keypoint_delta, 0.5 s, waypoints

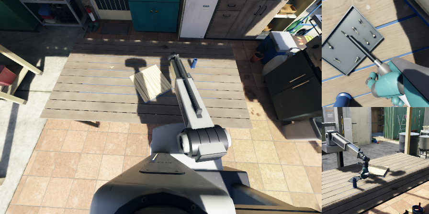R 213 844 752, 78 42 47, -42 90 -10, 0, tips 36 63 103, 19 32 73, 5 29 74, -8 25 70, -20 28 71. Base. Camera 884, 0 93 36, 100 0 0

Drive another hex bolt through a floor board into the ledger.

R506504499499504499498504499t498502499i500498495m500500500r499503485l502500475 B500500500
